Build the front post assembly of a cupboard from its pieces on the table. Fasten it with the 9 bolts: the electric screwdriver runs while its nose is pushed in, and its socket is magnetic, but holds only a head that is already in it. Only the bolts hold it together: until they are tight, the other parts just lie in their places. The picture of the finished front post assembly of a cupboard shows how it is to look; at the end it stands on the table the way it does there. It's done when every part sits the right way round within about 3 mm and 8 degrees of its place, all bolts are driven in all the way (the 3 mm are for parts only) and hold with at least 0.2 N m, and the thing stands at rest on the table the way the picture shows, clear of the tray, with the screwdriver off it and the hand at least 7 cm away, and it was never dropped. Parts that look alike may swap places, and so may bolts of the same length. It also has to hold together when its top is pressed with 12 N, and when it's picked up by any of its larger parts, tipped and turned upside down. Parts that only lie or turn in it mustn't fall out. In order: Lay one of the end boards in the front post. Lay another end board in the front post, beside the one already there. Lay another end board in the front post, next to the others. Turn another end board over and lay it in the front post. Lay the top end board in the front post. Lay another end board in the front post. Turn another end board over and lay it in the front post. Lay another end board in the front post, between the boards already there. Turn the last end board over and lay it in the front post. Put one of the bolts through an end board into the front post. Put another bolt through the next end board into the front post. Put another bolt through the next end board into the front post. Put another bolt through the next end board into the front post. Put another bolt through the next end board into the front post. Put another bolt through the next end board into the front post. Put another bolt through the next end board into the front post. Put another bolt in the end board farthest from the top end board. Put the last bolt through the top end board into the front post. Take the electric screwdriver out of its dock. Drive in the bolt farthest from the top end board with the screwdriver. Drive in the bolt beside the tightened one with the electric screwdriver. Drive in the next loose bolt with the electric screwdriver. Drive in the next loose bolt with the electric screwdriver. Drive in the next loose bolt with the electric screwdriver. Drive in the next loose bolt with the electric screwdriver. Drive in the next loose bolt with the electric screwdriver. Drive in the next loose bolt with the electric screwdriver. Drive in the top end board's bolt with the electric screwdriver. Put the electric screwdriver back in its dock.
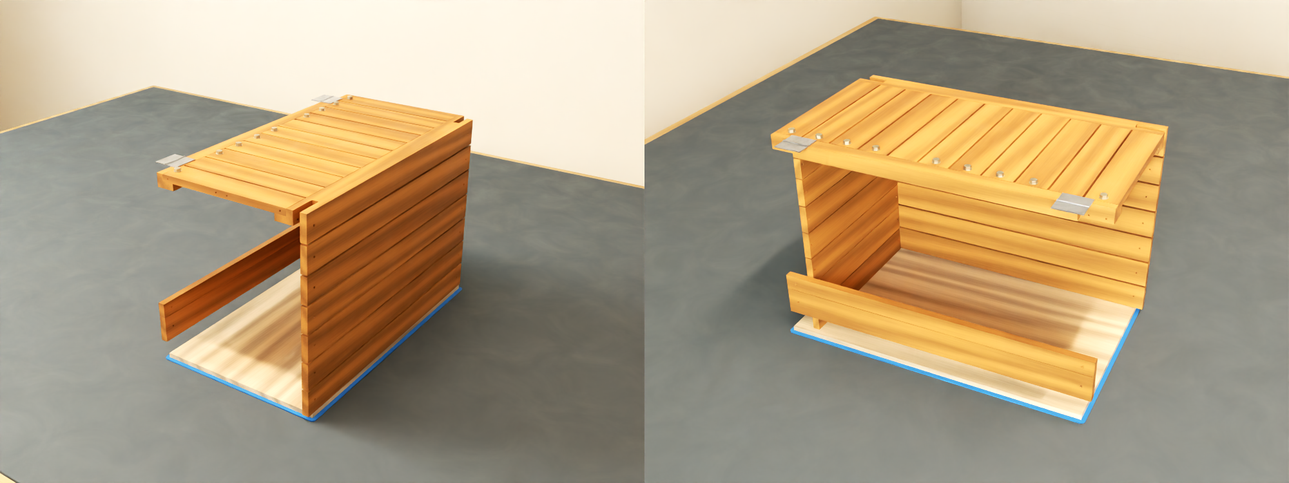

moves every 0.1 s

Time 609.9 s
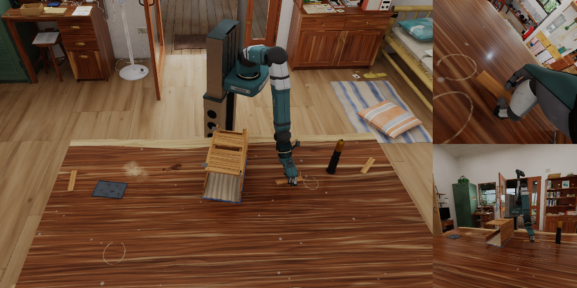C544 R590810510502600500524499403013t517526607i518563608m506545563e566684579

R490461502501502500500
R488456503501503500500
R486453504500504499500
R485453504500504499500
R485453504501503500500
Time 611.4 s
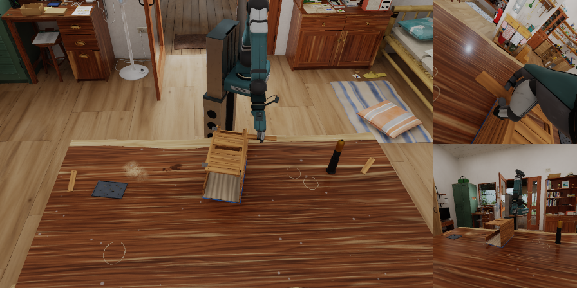C544 R551759530509600498488499401013t517526607i518563608m506545563e546644620

R471500521501508499500
R478502517500506499500
R484502512500505500500
R491501506
hold
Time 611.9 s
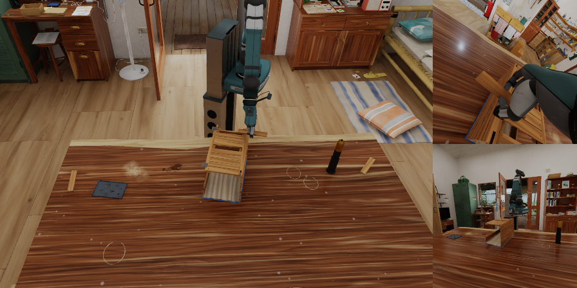C544 R543759537510599497479499402013t517526607i518563608m506545563e544642626

hold
hold
hold
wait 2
B496500501
R501500500500500500500 B485500505
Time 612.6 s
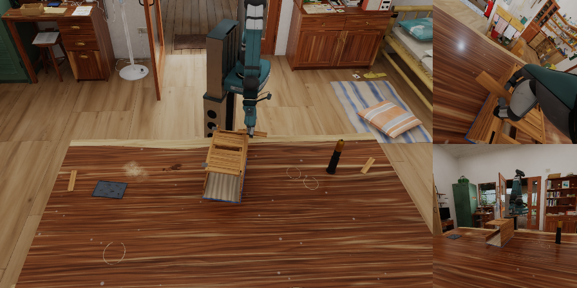C544 R543759537510599497479500402013t517526607i518563608m506545563e543642626

R503500501500499500500 B469500509
R504499502 B455499513
R505499503500498499500 B448499516
R506499502 B447499516
B451499514
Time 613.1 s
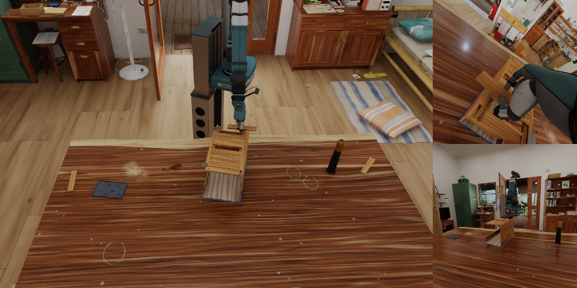C544 R530759547510599498486500401013t517526607i518563608m506545563e525642636

R501500499 B461500511
R498501499500501500500 B476500506
R496501498
R496501497500501501500
R496500498500501500500
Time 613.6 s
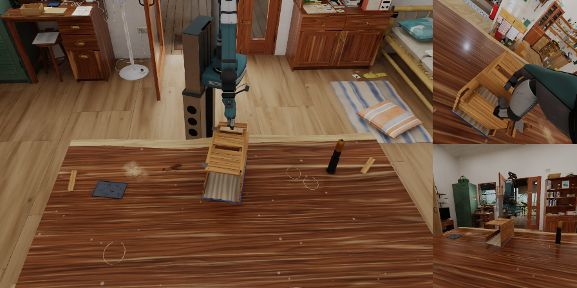C544 R521759551510599498487500401013t517526607i518563608m506545563e515642639

R495500499500501500500
R496499500500501500500
hold
R500500500
Rt499502498
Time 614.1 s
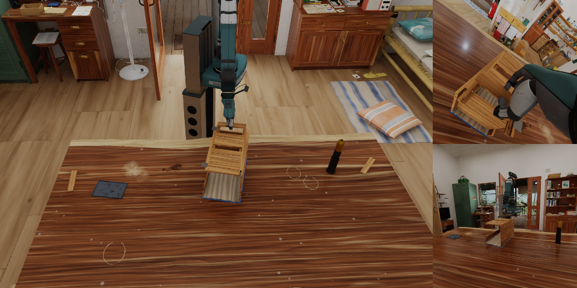C544 R520759551510599498486500401013t517526607i518563608m506545563e514642639

hold
hold
hold
hold
hold
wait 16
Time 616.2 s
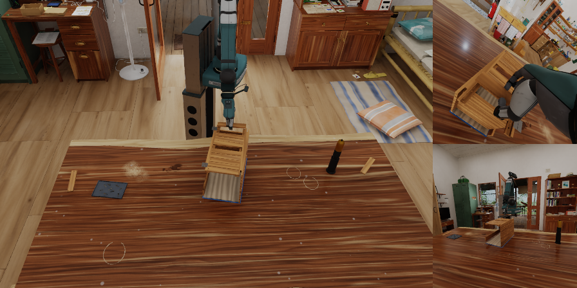C544 R520759551510599498486500401013t517526607i518563608m506545563e514642639

R500505501
R500512501500501499500
R500514501
R499511500500501499500
R499508501
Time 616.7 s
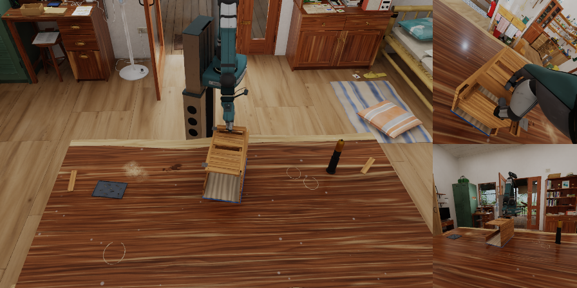C544 R519765551511599498484500401013t517526607i518563608m506545563e514643635

R500506501
R500505501
R499505500
R499506500
R500506500
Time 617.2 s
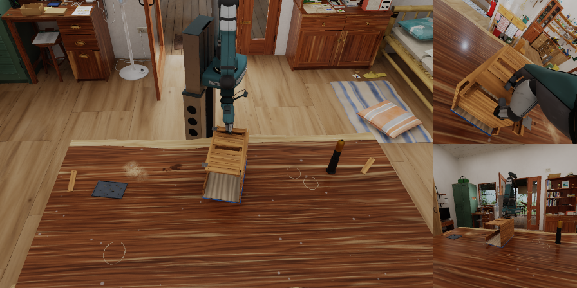C544 R519768551511599498484500401013t517526607i518563608m506545563e514644633

R500505500500500500500
R500505499t500502499
R500504499
hold
hold
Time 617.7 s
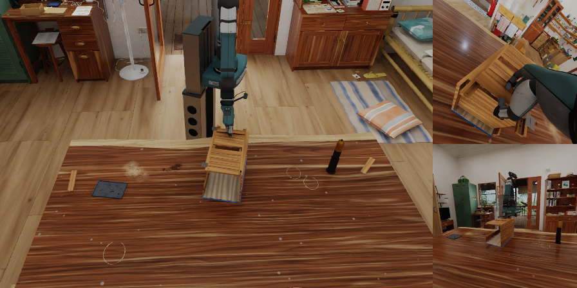C544 R519770551511599498484500401013t517526607i518563608m506545563e514645631

hold
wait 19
Rt499503498
R499500501
hold
R499500501
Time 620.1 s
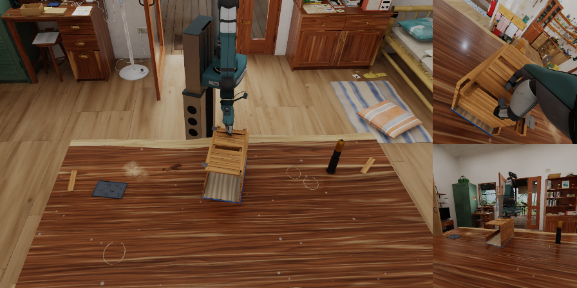C544 R519770551511599498484500401013t517526607i518563608m506545563e514645631

R499500501
hold
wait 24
Rt500501499i501496498
Rt500501500i500499500
Rt500498500i500502500
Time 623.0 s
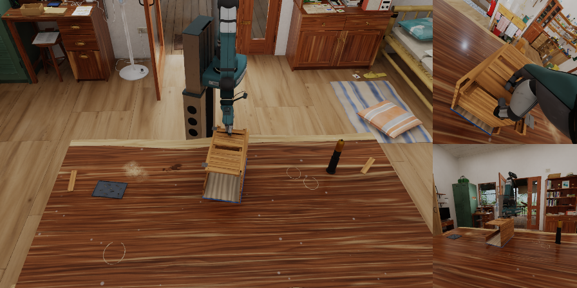C544 R519770551511599498484500401013t517526607i518563608m506545563e514645631

Rt499496500i499504500
R500497500t500498500i500502500
R500491500t500495500i499508500m500499504
R500488500t500497499m500499506
R499487500i499506499m500500506
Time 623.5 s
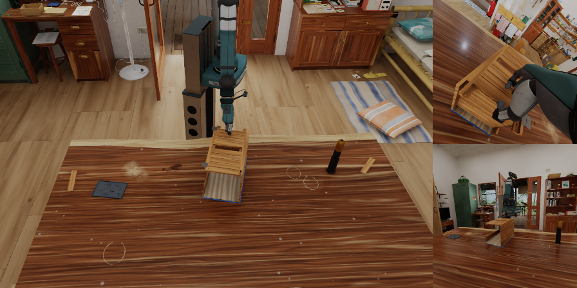C544 R519767551511599498484500401022t517520607i517571608m506544566e514644634

R499490500m500500506
Rm500500505
R500499500m500499504
Rm500500502
Rm500500501
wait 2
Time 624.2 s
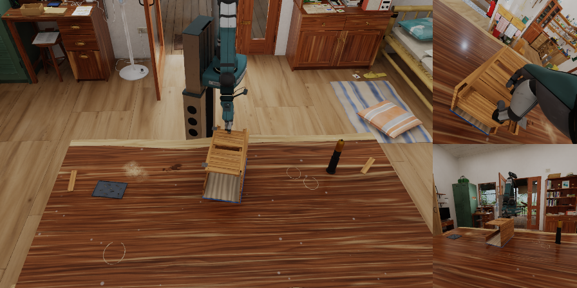C544 R519764551511599498484500401023t517520606i517573607m506544574e514643636

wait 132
R501498499
R502489498
R506481494500499500500
R518485485501496500500
R529493476502494500500t500499500i500501500
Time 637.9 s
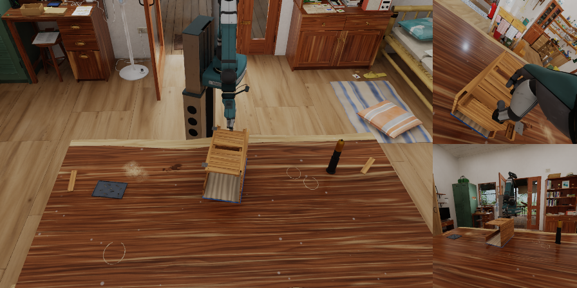C544 R522758548511599499487500401023t516520606i517573607m506544574e515642638

R537499469503493500500
R541500468502492500500
R544500470502492500500
R546501473502492500500t500499500i500501500
R547502475502492500500
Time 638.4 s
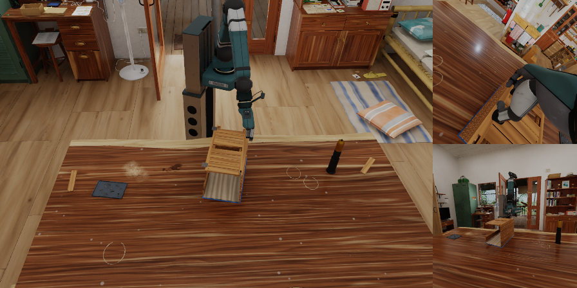C544 R543758532511599506501506400025t517519606i517574607m506544574e521649625

R548502477501493500500
R549501479501493500500
R551500480501493500500i499501500
R551499482502493500500
R551499485502493500500t500499500i500501500
